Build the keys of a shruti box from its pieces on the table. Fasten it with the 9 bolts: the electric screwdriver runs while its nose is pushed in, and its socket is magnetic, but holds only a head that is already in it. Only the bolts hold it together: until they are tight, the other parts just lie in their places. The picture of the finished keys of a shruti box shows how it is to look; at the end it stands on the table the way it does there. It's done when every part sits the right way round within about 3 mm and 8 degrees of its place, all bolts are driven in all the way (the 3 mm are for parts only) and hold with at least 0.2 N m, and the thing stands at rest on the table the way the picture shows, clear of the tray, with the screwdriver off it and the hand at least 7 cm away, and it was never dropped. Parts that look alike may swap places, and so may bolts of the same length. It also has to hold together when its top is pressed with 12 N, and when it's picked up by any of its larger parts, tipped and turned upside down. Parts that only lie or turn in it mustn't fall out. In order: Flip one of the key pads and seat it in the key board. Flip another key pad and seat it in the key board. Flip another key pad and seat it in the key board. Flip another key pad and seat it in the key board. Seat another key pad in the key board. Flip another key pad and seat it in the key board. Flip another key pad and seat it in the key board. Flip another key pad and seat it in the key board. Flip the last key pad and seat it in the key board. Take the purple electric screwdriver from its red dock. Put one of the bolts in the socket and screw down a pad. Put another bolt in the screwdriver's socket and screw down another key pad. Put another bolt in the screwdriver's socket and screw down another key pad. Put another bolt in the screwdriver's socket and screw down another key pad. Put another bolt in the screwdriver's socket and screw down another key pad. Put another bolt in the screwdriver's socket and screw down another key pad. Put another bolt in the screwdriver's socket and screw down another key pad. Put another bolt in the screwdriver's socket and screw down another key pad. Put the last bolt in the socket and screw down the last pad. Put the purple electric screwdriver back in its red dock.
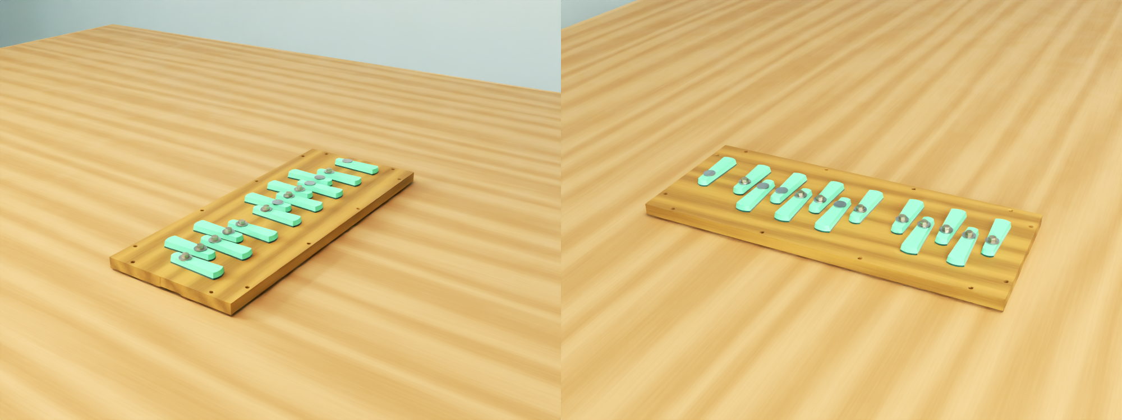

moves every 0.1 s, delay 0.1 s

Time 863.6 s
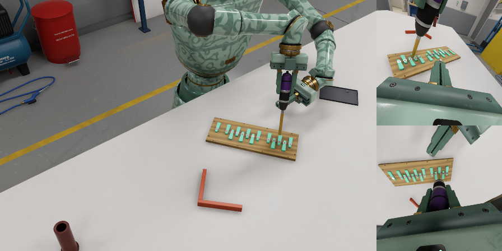C543 R579692498500592462599496491032e511630503 L580716510419523446445499583002e640697611

R501472515513492502500
R501468518514491501500
R501468519514490501500
R501470518514490501500
R501477514512492501500
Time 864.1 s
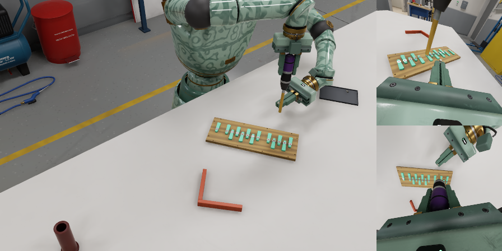C543 R580677507501599485600499506032e509625504 L580716510419523446445499583002e640697611

R501485511509494500500
R500493507505496500500
R499499503502498500500
hold
R500500501
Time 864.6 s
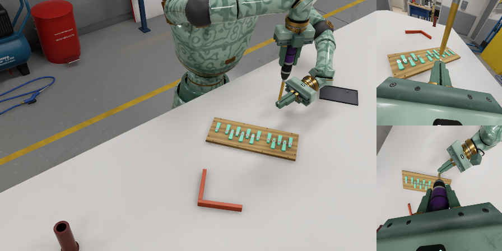C543 R580673510502600497599499514032e509624505 L580716510419523446445499583002e640697611

hold
hold
hold
R499499501501500500500
hold
hold
